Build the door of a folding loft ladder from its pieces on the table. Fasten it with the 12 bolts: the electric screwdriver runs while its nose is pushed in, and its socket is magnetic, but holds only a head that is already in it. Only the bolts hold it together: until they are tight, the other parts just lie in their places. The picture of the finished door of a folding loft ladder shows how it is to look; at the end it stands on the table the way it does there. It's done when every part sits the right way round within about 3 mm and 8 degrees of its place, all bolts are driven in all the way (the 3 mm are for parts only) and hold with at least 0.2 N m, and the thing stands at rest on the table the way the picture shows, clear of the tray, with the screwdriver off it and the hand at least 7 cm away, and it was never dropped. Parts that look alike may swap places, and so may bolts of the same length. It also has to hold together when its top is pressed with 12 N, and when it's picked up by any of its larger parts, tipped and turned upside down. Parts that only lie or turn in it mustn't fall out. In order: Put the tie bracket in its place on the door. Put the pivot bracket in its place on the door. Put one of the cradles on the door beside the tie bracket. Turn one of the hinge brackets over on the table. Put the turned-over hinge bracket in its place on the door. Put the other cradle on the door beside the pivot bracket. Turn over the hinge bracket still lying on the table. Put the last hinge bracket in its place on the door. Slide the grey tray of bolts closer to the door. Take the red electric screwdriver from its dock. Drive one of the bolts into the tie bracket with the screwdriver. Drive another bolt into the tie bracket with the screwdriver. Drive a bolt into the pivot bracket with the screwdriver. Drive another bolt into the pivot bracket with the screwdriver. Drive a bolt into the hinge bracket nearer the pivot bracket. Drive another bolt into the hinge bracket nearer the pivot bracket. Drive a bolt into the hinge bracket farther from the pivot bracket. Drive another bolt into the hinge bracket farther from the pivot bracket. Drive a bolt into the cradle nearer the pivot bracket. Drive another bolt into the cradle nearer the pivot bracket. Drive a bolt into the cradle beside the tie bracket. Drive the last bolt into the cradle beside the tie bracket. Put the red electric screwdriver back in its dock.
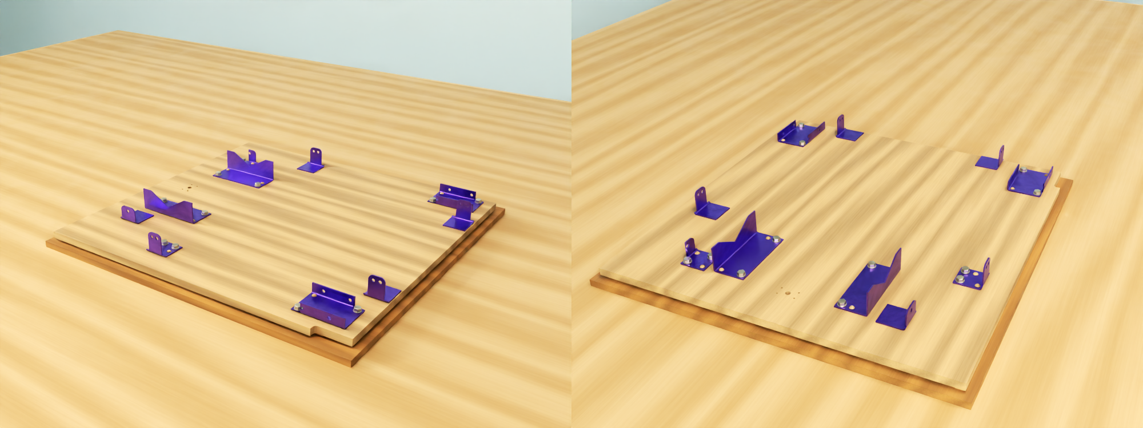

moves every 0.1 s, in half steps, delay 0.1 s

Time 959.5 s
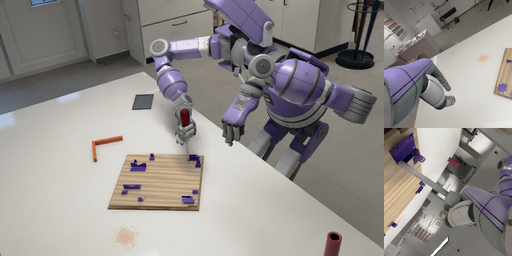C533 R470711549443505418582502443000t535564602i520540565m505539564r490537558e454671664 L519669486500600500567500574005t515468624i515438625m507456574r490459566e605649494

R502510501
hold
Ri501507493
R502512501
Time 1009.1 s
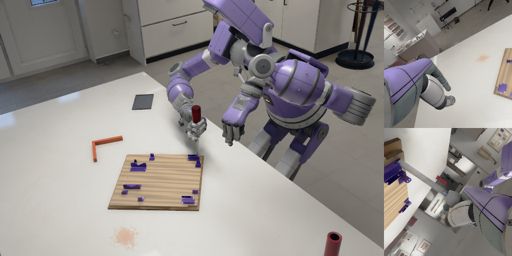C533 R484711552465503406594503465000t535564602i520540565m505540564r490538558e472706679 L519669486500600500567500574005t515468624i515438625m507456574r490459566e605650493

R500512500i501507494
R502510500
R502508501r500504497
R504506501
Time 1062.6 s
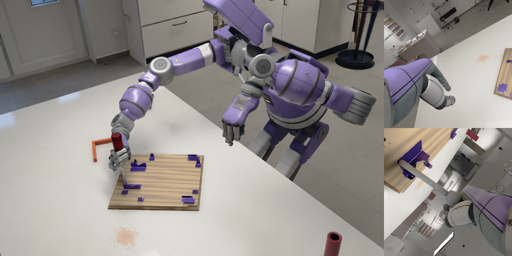C533 R413712516442505418582503443000t535564602i520541565m506540564r490538558e456677626 L519669486500600500567500574005t515468624i515438625m507456574r490459566e605650494

hold
Rr499502498
hold
hold
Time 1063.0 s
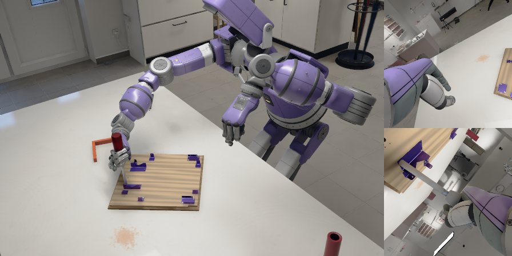C533 R413712516442505418582503443000t535564602i520541565m506540564r490538558e456677626 L519669486500600500567500574005t515468624i515438625m507456574r490459566e605650494

hold
R500514502m500508496
hold
hold
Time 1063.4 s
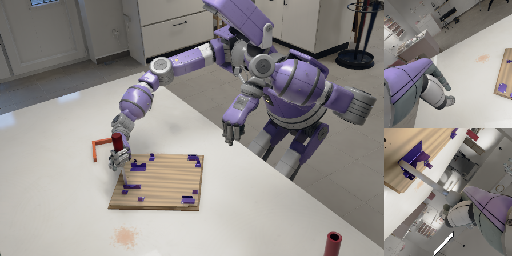C533 R413712516442505418582503443000t535564602i520541565m505540564r490538558e456677626 L519669486500600500567500574005t515468624i515438625m507456574r490459566e605650494

R500514500
Rr500501498
Ri501506493
Rm500507495r501501497
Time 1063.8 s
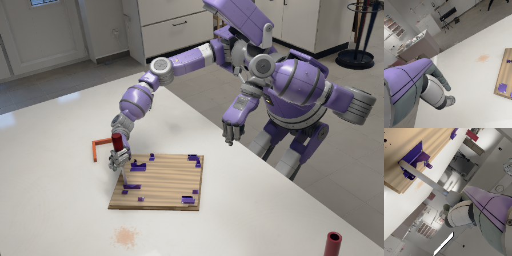C533 R413712516443505418582503443000t535564602i520541565m505540565r490538559e456677626 L519669486500600500567500574005t515468624i515438625m507456574r490459566e605650494

R500514502
hold
hold
hold
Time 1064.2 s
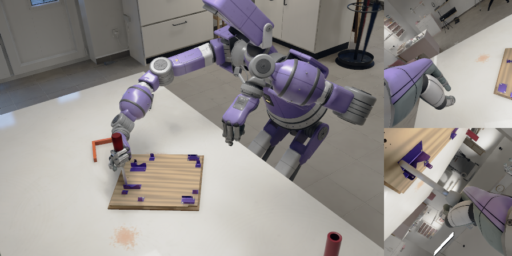C533 R413712516442505418582503443000t535564602i520541564m505540564r490538558e456677626 L519669486500600500567500574005t515468624i515438625m507456574r490459566e605650494

hold
hold
hold
hold
hold
Rr500502498
hold
hold
Rr499502497
hold
Ri502506493
hold
hold
hold
Rr500502498
Ri500507494
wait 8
Rr501502498
hold
hold
hold
hold
hold
Rr500501498
hold
Rr499501497
hold
hold
hold
R502498500m501507495r500502498
R502456500
R503428505
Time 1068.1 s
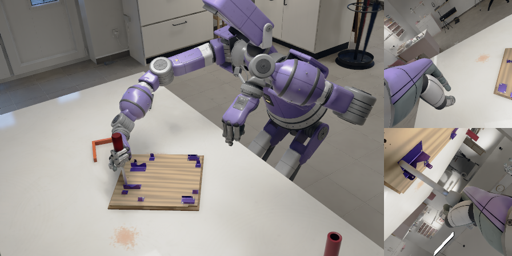C533 R413712516442505418582503443000t535564602i520541564m505540564r490537558e456677626 L519669486500600500567500574005t515468624i515438625m507456574r490459566e605650494

R506432519499496504500
R511468540506488507500
R515482564511480512500
R522482585514476517500
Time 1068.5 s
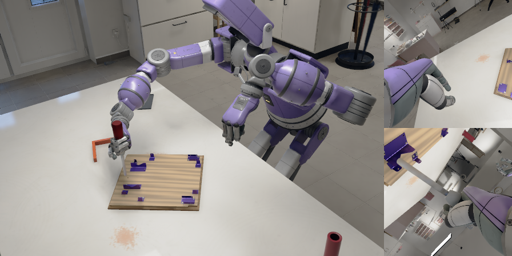C533 R414701520445504417583506445000t535564602i520541564m506540564r490537558e453669634 L519669486500600500567500574005t515468624i515438625m507456574r490459566e605650494

R527486598517472519500m500508496e495436575
R530490604517472519500 Le500500500
R530496610515472519500e506458581
R530492610513472520500e510476586
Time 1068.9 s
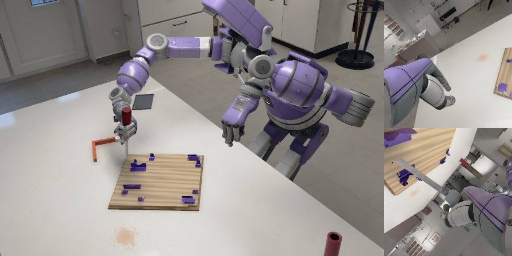C533 R420699539460506409590523462000t535564602i520541565m506540564r490537559e452658649 L519670486500600500567500574005t515468624i515438625m507456574r490459566e605651493

R532514610515472519500m499507495
R531506606511472520500e517496582
R531512606510474518500e521510581
R527516607510476518500
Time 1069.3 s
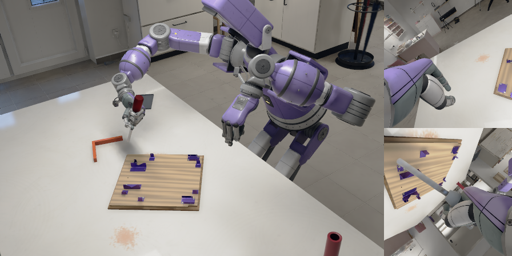C533 R427699561477508403590539482000t535564602i520541565m505540564r490538559e455655668 L519669486500600500567500574005t515468624i515438625m507456574r490459566e605650493

R526520611511476520500
R524514603506476519500e530514569
R524520603506476517500 Le502494501
R522524606506476519500r500502497e535518564
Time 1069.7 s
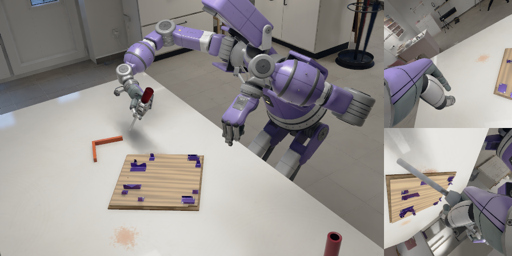C533 R433702583492511401585552499000t535564602i520541565m505540564r490538559e461657684 L519669486500600500567500574005t515468624i515438625m507456574r490459566e605651493

R522520604505478519500
R522526606506478517500
R520522604504478518500
R520526604504478518500
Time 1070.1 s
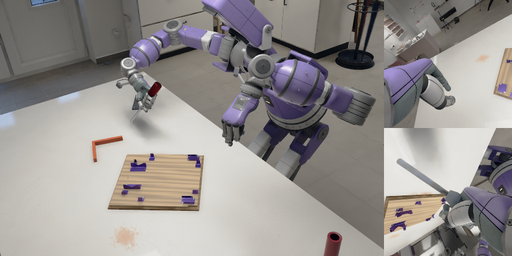C533 R438707605506513401576564513000t535564602i520541565m505540564r490538558e469661697 L519669486500600500567500574005t515468624i515438625m507456574r490459566e605650494

R519526607502480518500i501506493m501508496
R517526609502480516500
R515528607502480516500e538510532
R514530606500478516500
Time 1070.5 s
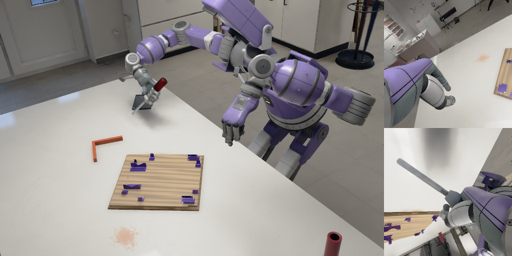C533 R442712627518515403565573523000t535564602i521541564m506540564r490538558e478666707 L519669486500600500567500574005t515468624i515438625m507456574r490459566e605650494

R514534606500480516500
R512540606500480516500
R511540602500480516500
R509538592499482515500m499507495
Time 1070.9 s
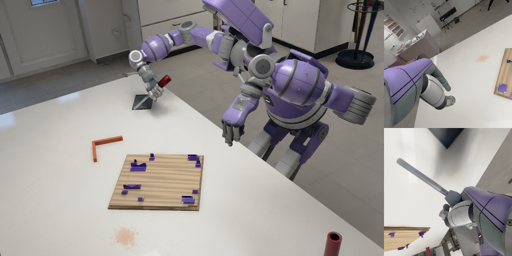C533 R445719649529517406551580530000t535564602i521541565m506540564r490538558e486668713 L519669486500600500567500574005t515468624i515438625m507456574r490459566e605650494

R509536582499484513500
R508534570498488511500
R505528550500490508500
R501522533
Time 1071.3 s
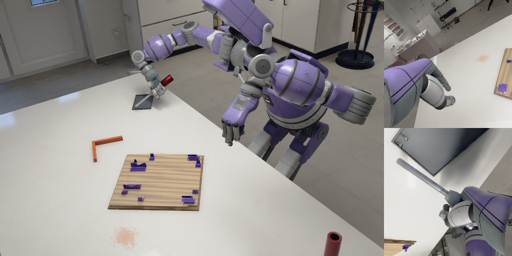C533 R448727667538517409540586533000t535564602i521541564m505540564r490538558e488669714 L519669486500600500567500574005t515468624i515438625m507456574r490459566e605650494

R499514515
R499508504502498501500
hold
R500500500
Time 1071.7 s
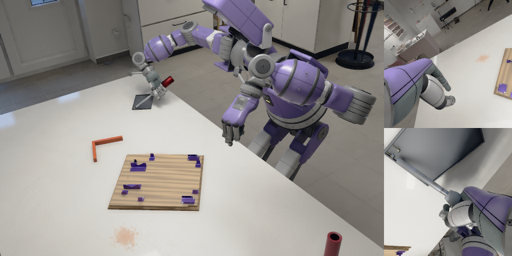C533 R448730671541518410537586534000t535564602i521541564m505540564r490538558e488669714 L519669486500600500567500574005t515468624i515438625m507456574r490459566e605650494

hold
Rr499503497
hold
Rm501508495
hold
Ri500507494
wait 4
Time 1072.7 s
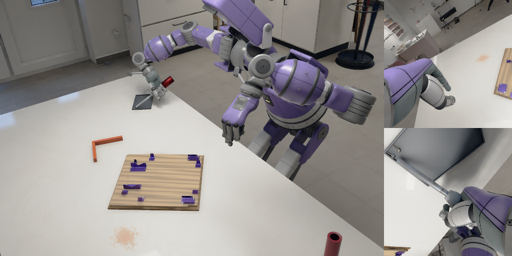C533 R448730671541519411537586535000t535564602i520541565m506540564r490538558e488669714 L519669486500600500567500574005t515468624i515438625m507456574r490459566e605650494

hold
Rm500508496
Rr500502498
hold
Rm499507495
Ri501506493r500502497
hold
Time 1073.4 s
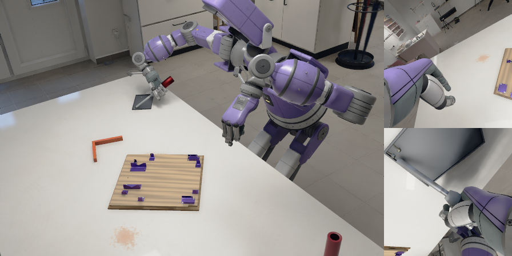C533 R448730671541519411537586535000t535564602i520541565m505540564r490538559e488669714 L519669486500600500567500574005t515468624i515438625m507456574r490459566e605650494

hold
hold
R498498500498504499500
R496494501489510496500
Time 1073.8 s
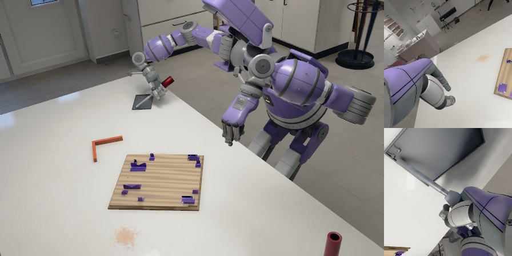C533 R448730671541518411537586534000t535564602i520541565m505540564r490538559e488669714 L519669486500600500567500574005t515468624i515438625m507456574r490459566e605650494

R494490501478514493500
R494486501467520491500m501507495
R492488502465522492500
R492492502472520492500
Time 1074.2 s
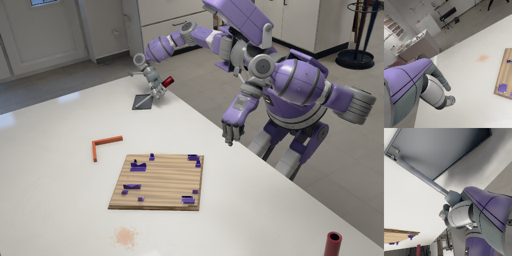C533 R446727671530499405544589513000t535564602i520541564m505540564r490538558e487669713 L519669486500600500567500574005t515468624i515438625m507456574r490459566e605650494

R494498499480512494500
R496504499
R498506499
R500506498
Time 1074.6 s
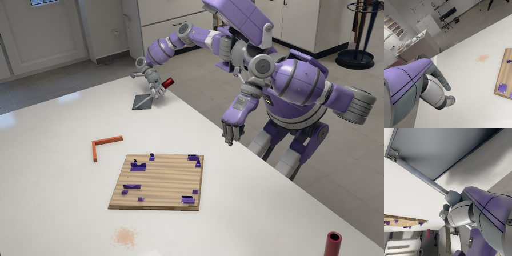C533 R445727671523486404548588499000t535564602i520541564m506540564r490538558e484669711 L519669486500600500567500574005t515468624i515438625m507456574r490459566e605650494

R499504496
R499504496
R499502496
R497502497
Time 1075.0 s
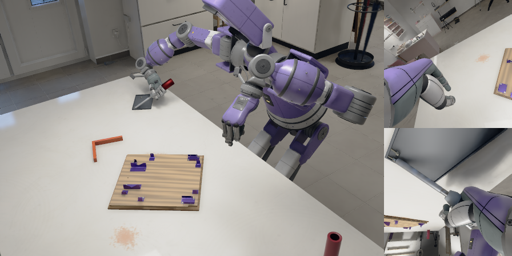C533 R445728670523487404547588499000t535564602i520540564m506540564r490538558e483669711 L519669486500600500567500574005t515468624i515438625m507456574r490459566e605650494

R496500499
R496502499m499508496
R498504500506496501500
R502508500517490504500
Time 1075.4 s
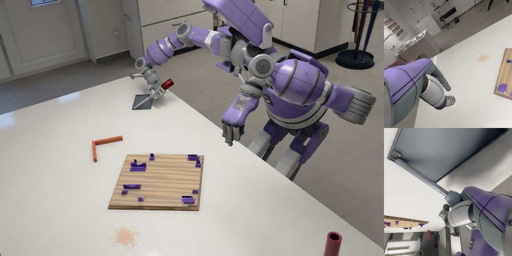C533 R444728670523487404547588500000t535564602i520540564m505540564r490538559e483669711 L519669486500600500567500574005t515468624i515438625m507456574r490459566e605650494

R504512499528484508500r500501497
R506514501535480508500
R507514503535480510500e508490506
R507514503538480512500i501507494m501507495 Le498504499
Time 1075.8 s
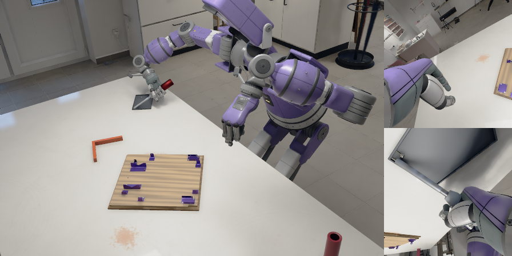C533 R445732670534509407539589523000t535564602i520540564m505540564r490538559e485669712 L519669486500600500567500574005t515468624i515438625m507456574r490459566e605650494

R507514504538480512500e505492503
R506514507538478512500
R506514507538478512500
R506516509538478512500
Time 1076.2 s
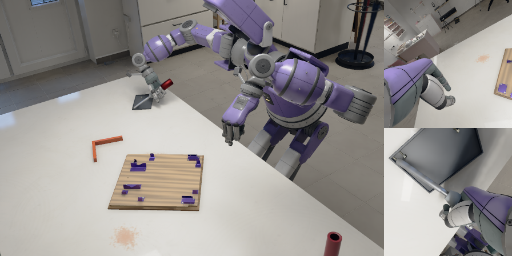C533 R447736672546536419524583551000t535564602i520541564m506540564r490538559e487667713 L519669486500600500567500574005t515468624i515438625m507456574r490459566e605649494

R506514507538480512500
R507512504533482509500
R507508503524486507500
R507502503513492503500
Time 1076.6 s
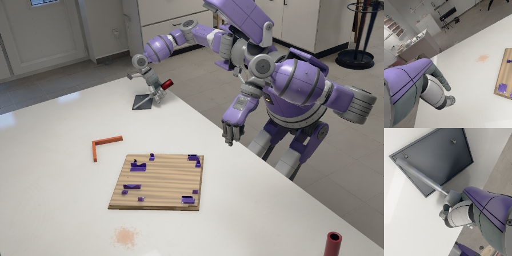C533 R449740674551558437509569571000t535564602i520541564m506540564r490538559e487667714 L519669486500600500567500574005t515468624i515438625m507456574r490459566e605649494

R504496499497502497500
R497488497479512490500
R493482497463520484500
R491478496452528480500
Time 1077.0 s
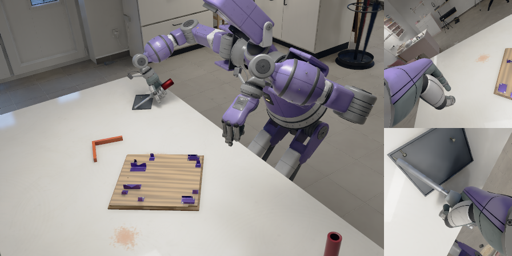C533 R449738674550552431514574566000t535564602i521541565m506540564r490537559e488667714 L519669486500600500567500574005t515468624i515438625m507456574r490459566e605649494

R490476494446532478500m500508496
R490478492444534478500
R490478492444532480500e485510489
R492480492448530479500
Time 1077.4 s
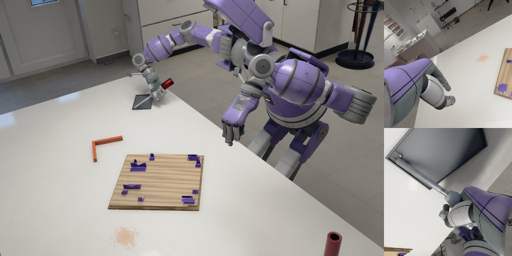C533 R446732671537513408537589527000t535564602i520541564m506540564r490538559e486667713 L519669486500600500567500574005t515468624i515438625m507456574r490459566e605649494

R492484494461524482500
R493490497477514491500
R496498499
R498504499501500498500
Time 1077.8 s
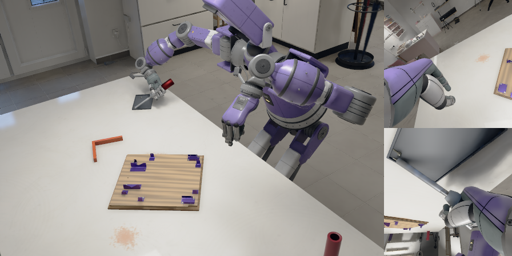C533 R444728670523487404547589499000t535564602i520541564m506540564r490538558e483669711 L519669486500600500567500574005t515468624i515438625m507456574r490459566e605650494

R500506498513494501500
R502510500524488505500m499507495
R506514501531482509500
R508516500535480510500
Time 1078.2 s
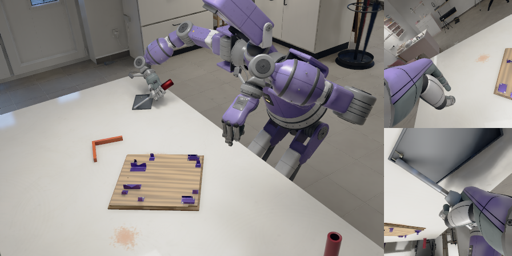C533 R444730670529498404543590511000t535564602i520540564m505540564r490538558e484668711 L519669486500600500567500574005t515468624i515438625m507456574r490459566e605650494

R509514502537478510500i501507495
R505514505540478511500
R504514507540478511500
R504512507538478512500m501508496
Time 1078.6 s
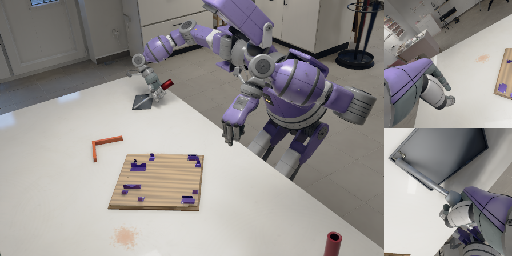C533 R446734671542526413530586541000t535564602i520541564m505540564r490538558e486667713 L519669486500600500567500574005t515468624i515438625m507456574r490459566e605650494

R504512507538478512500
R504514507540478511500i501507495
R506512507535482510500
R507506504529484510500
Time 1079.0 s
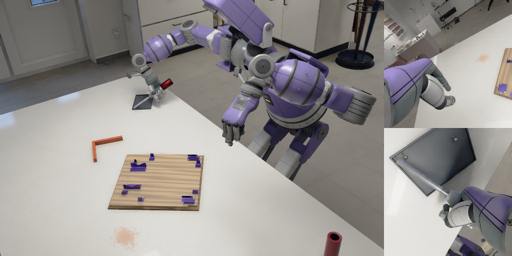C533 R448738674550552431514574566000t535564602i521541564m506540564r490538558e487667713 L519669486500600500567500574005t515468624i515438625m507456574r490459566e605650494

R507500504520488506500
R509492504
R513484505
R520476506
